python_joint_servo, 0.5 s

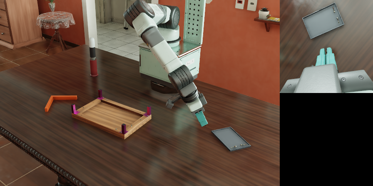R joints -14 71 49 85 -29 42 -78, 333 418 97, -33 31 -89, 68 73 0, 6. Camera 1365 983 815, -67 -58 -46, -65 76 0
arm.servo_j([-0.249, 1.240, 0.847, 1.477, -0.498, 0.741, -1.355])
arm.gripper.move(0.006)

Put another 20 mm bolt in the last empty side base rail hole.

arm.servo_j([-0.168, 1.031, 0.692, 1.656, -0.557, 0.686, -1.220])
arm.gripper.move(0.004)
